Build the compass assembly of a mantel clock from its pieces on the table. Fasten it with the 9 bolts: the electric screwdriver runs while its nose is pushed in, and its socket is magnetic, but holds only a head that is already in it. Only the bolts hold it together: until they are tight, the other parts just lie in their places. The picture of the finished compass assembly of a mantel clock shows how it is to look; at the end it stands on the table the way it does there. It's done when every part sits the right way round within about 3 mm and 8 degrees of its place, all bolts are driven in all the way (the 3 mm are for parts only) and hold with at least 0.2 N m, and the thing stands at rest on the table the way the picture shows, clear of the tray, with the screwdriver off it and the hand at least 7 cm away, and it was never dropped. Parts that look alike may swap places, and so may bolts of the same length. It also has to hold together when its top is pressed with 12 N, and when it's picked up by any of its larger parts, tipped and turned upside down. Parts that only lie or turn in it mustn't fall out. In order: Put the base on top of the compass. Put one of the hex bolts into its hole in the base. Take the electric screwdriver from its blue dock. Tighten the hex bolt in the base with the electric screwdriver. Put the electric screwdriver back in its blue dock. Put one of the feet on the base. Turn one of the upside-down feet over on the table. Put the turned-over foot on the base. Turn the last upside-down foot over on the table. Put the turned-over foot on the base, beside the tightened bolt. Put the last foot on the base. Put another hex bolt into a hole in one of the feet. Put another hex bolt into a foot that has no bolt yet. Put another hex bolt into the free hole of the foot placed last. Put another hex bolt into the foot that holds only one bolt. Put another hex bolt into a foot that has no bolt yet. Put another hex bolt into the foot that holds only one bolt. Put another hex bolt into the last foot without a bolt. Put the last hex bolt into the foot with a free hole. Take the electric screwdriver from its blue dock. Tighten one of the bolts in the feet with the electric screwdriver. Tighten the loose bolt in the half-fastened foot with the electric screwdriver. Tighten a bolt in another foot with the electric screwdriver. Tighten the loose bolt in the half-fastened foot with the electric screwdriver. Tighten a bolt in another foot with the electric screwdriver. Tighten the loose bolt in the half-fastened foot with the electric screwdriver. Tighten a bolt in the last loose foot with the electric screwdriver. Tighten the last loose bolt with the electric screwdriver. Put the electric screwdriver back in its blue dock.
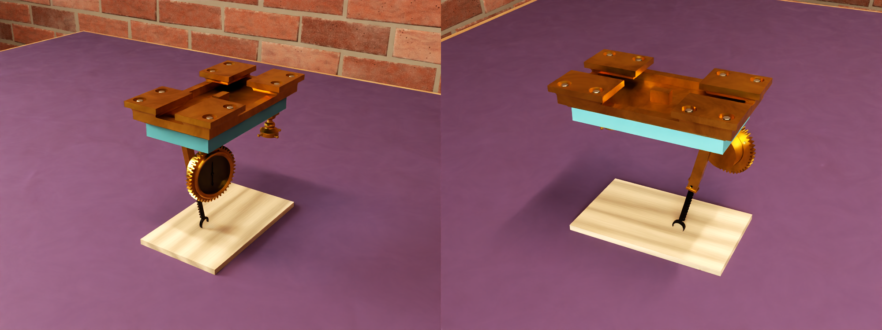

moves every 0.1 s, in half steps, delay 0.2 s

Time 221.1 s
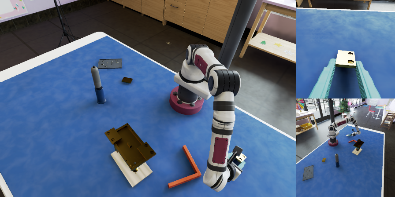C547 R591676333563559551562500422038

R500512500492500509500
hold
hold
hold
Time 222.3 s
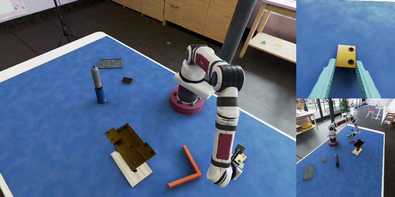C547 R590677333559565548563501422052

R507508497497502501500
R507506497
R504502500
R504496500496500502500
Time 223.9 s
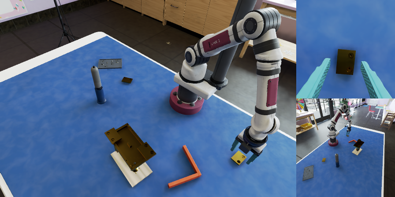C547 R594673336506600504563499422060

R501498503
hold
hold
hold
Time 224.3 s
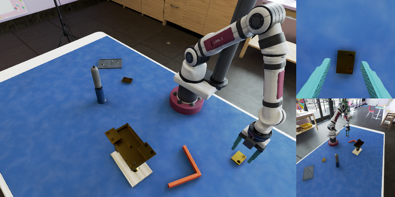C547 R595672336501600499563499422060

hold
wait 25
R500502500
R499506497499502502500
R498512496499502502490
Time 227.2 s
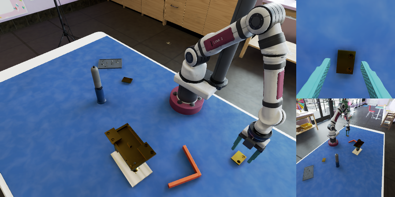C547 R595672336501600500563499422060

R497518498
R496520500
R496518500
R498514499
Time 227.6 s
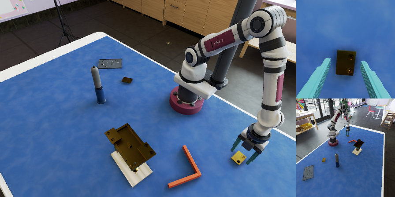C547 R594676336500600499562500421050

R499510497
R501506498
hold
hold
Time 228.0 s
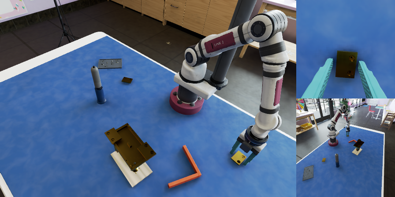C547 R594678335500600499562500421050

R500498500498500499460
R500500500498500499460
R500500500500500500460
R500500500502500501490
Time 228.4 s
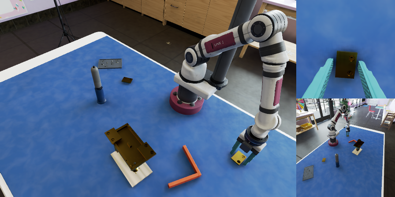C547 R594678335500600498562498421037

R500500500500500500490
R500500500500500500490
hold
hold
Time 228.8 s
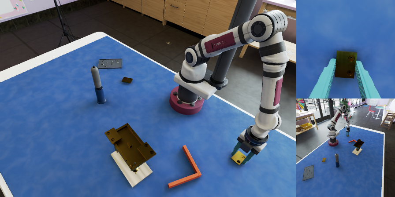C547 R594678335500600499562499421037

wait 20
R500496500
R500490500
R492478497500504500500
R480464497500508500500
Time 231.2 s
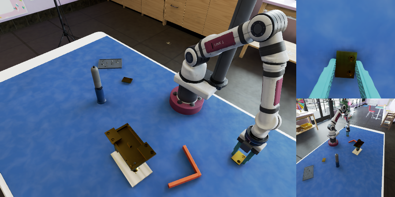C547 R594677335500600499562499421037

R467448496500514500500
R453436492500520500500
R440432486501526503500
R428432483501530503500
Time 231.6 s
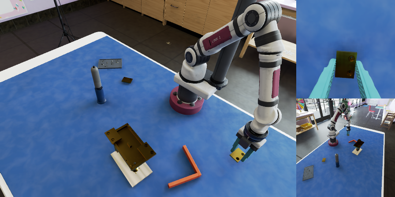C547 R587667334501600498554498416037

R422434482501534503500
R420434481501534503500
R418434480501534503500
R417434481501536503500
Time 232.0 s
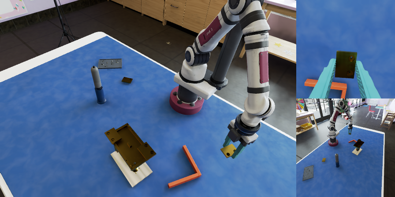C547 R572653331501600499534499406037

R416436483501538503500
R416442483501538503500
R413452484501538503500
R411458484501540503500
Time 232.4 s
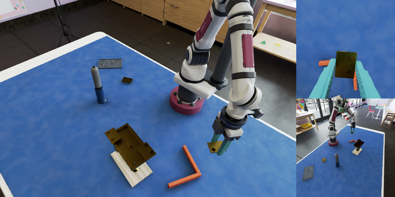C547 R555640327501600499508499400037

R408464485501542503500
R406470481501542503500
R402480479501544503500
R399492477501544503500
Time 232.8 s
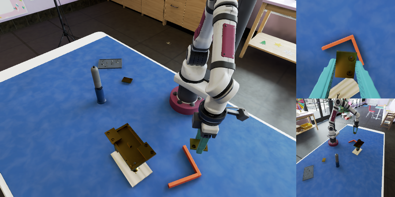C547 R536632323500600499479499402037

R396502478501544503500
R395508479499544502500
R395514479498546503500
R396516478500546504500
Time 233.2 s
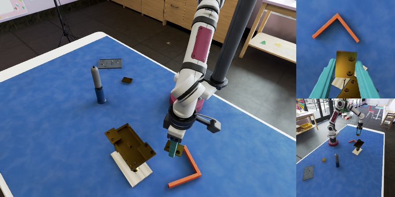C547 R515632319501600500450500414037

R402518479500542504500
R412518483499538502500
R430516487499530502500
R450510490499522502500
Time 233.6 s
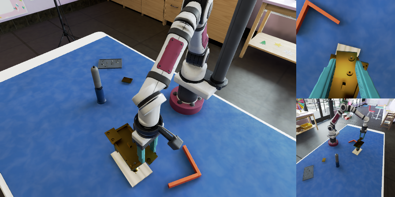C547 R495635315500600500426500433037

R471504494498512503500
R488500497
hold
hold
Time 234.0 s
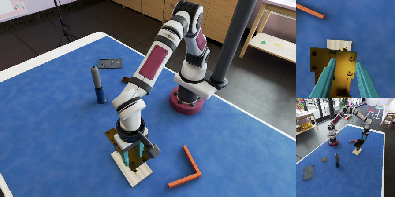C547 R488637314499600499420499441037

R500500500
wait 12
R498500499
R498506499
R497512501
R497516501
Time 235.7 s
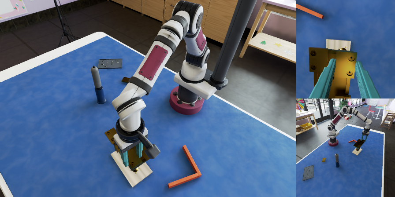C547 R487637314499600499420499440037

R497518501
R497516501
R498510499
R498506499
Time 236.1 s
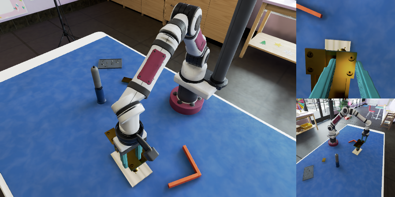C547 R487641314499600499420499440037

hold
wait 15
R500504500500500500514
R500504500500500500509
hold
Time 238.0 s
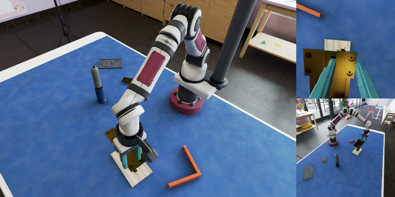C547 R487641314499600500420499441037

hold
hold
hold
hold
hold
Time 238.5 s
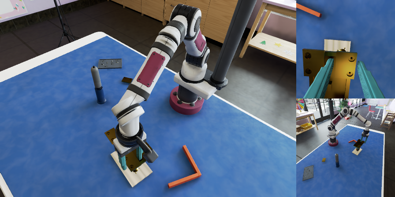C547 R487642314499600500420499441046

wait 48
R500496500
R500490500
R498482503
R498472515
R497468531501496498500
R494474555501492498500
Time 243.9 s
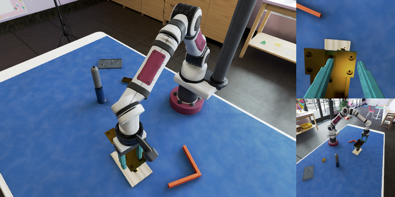C547 R486639314499600499420499441046

R492484577500490500522
R490492595502488501500
R491496605503486499500
R494502612503484499500
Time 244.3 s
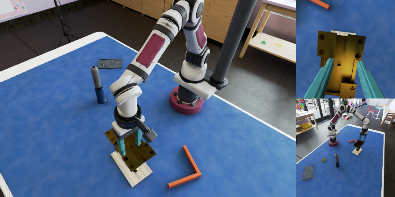C547 R485634327499600499423498436046

R493506613503484499500
R489504611503484499500
R486500609503486499500
R488502606503486499500
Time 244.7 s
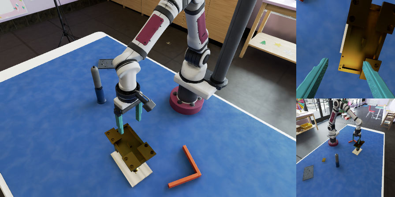C547 R483635349499600498431498428068

R489506604504486500500
R489510604504484500500
R488514606506486499500
R488518603506486499500
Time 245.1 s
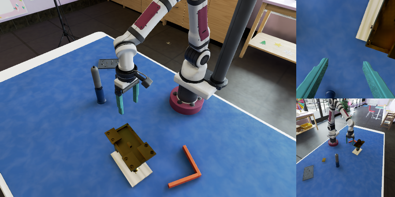C547 R481635371498600498439497421068

R486520598503486499500
R486524598503486499500
R488530599504486500500
R489538601504486500500
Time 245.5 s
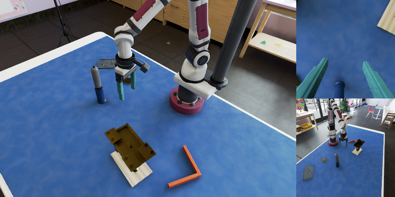C547 R478639392499600498447498415068

R489542601503488502500
R490542600503488502500
R491540598504486500500
R492542596504486500500
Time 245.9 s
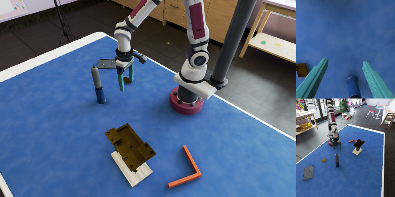C547 R475647412498600499455498411068

R492544596504488500500
R492548596504488500500
R491554593503488499500
R489556585503488499500
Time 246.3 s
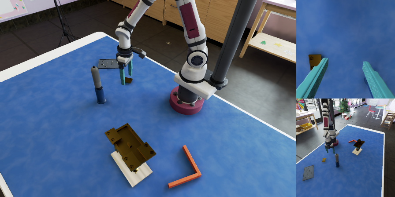C547 R473656432499600499464499407068

R489554574503490502500
R494548555503492502500
R496540537
R497530520
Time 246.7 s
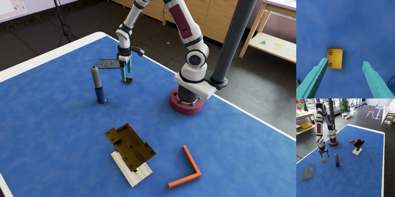C547 R471667448498600500471499404068

R499520509
hold
hold
hold
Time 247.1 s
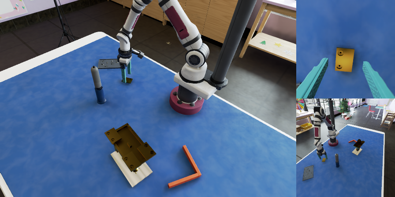C547 R471672452498600500472500404068

hold
hold
R500500500500498500500
hold
hold
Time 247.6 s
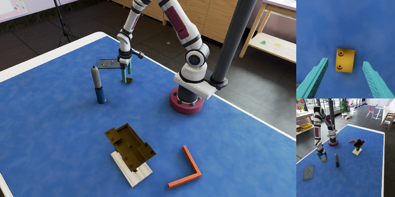C547 R471672452498600501472500404068

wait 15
R499502502
R499506502
R502512501500502500482
R503518499
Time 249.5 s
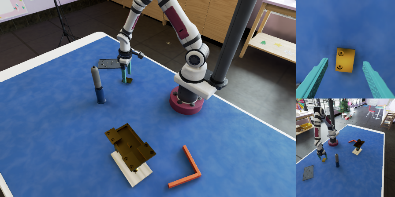C547 R471673452498600501473500404068

R503520499
R500520500
R498514499
R498510499
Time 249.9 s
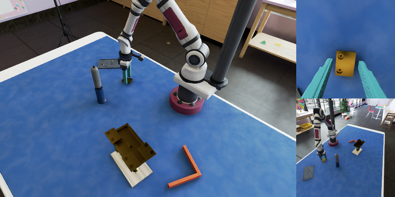C547 R471677452498600501472500404050

R500506500
hold
hold
R500498500500500500460
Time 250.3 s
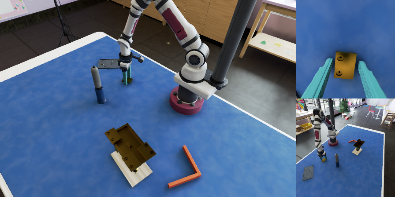C547 R471678452498600501472500404050

R500500500500500500460
R500500500500500500460
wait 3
R500500500500500500460
hold
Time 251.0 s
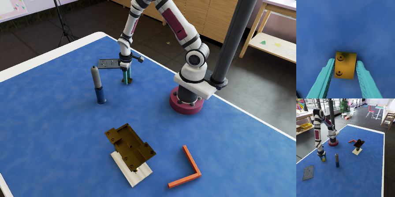C547 R471678452498600501472500404037

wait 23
R499496502
R500488500
R501474491500502500500
R503458480500504500500
R503444464500506500500
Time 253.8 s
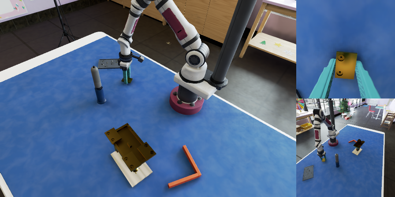C547 R471677452498600501472500404037

R507434448500508500500
R506430433498510499500
R506430426498512499500
R508432423498514499500
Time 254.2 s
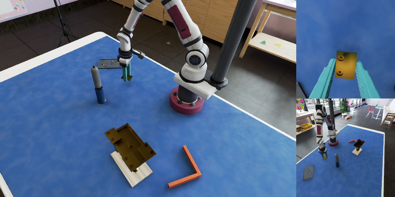C547 R472665444497600502467501406037

R509434418498514499500
R507436417497514498500
R508438415496514500500
R506442414497514501500
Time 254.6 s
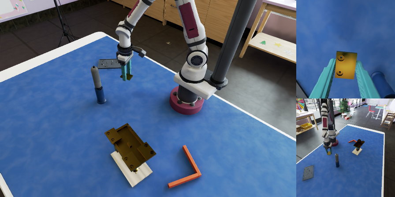C547 R474650427498600502458501409037

R505450413498514499500
R506454412497516498500
R506456407496516500500
R507462403497516501500
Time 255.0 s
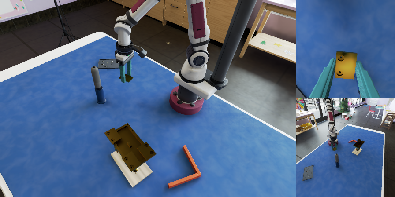C547 R475639410498600502449501414037

R505468402498516499500
R506482400498518499500
R508496397496518500500
R510504393496518500500
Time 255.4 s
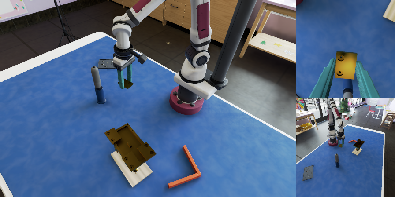C547 R476632390498600502439501421037

R510508393497518501500
R510512393497518501500
R510514393497518501500
R509514399497516501500
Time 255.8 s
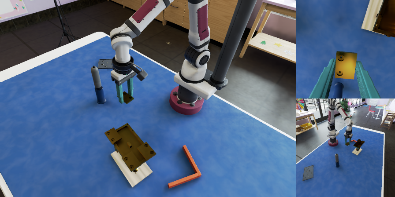C547 R479633368498600502429500429037

R507516413497514501500
R505514435496510500500
R503508457496506500500
R502504478497504501500
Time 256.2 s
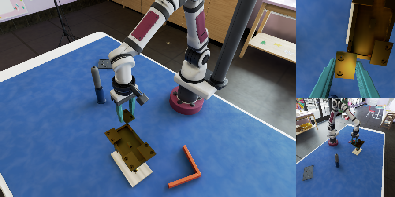C547 R481636349499600502422500438037

hold
hold
hold
hold
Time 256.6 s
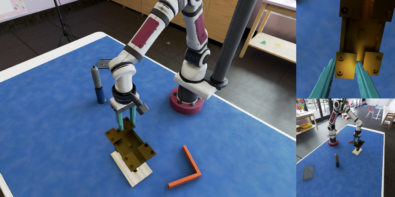C547 R481637345499600501420499439037

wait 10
R500502500
R501506498
R503514499
R502520501
R501520503500502500500
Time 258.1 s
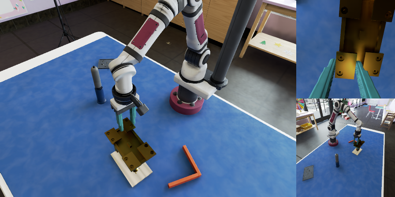C547 R481638345499600501420499439037

R501514503
R499508502500500500500
R498504499
R498502499
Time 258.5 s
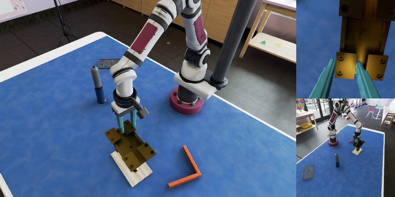C547 R481642346499600501420499440037

hold
hold
hold
hold
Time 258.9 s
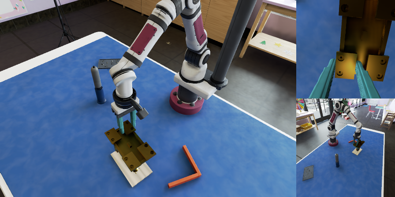C547 R481642346499600501420500440037

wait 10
R498502499500500500514
R498502499500500500509
hold
hold
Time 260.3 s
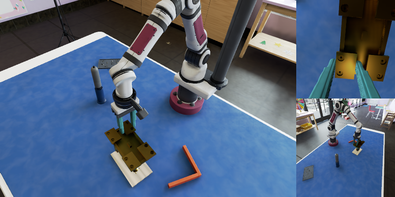C547 R481642346499600502420500440038

hold
hold
hold
hold
